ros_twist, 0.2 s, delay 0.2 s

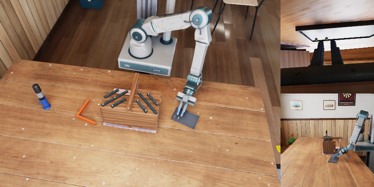R 423 321 788, 79 -20 -57, 24 97 0, 13. Base. Camera 1179 246 1937, -59 -13 -80, -22 98 0

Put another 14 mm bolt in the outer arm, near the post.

twist: {linear: {x: 0.003, y: 0.003, z: -0.014}, angular: {x: 0.00, y: 0.00, z: 0.00}}
gripper: {position: 0.013}
cmd_vel: {linear: {x: 0.000, y: 0.000}, angular: {z: 0.00}}
